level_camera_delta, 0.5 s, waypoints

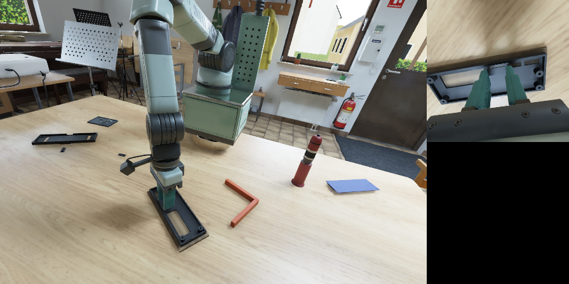R -82 420 395, 1 100 1, -58 0 81, 28. Camera 458, 6 49 87, 99 -12 0

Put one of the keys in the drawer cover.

R502513502500500500497
